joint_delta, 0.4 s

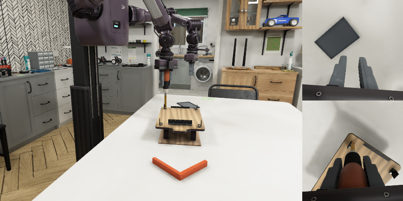R joints 112 7 -130 105 -49 12 -140, 413 -22 209, 0 0 -100, 58 82 0, 34. L joints 99 56 -113 102 -74 2 -46, 467 291 227, -1 0 -100, -1 -100 0, 20. Torso joints 831. Base. Camera 778 -1045 395, -39 89 -25, 92 40 1

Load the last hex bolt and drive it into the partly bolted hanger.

R504503503505500502501466 L500501500502500499500500 B500500500
